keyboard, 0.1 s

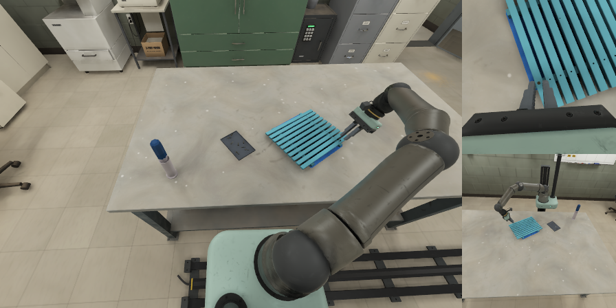R 512 612 529, -44 89 -14, -32 0 95, 13. Base. Camera 670, 0 82 57, 100 0 0

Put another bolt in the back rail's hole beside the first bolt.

> a1 r2
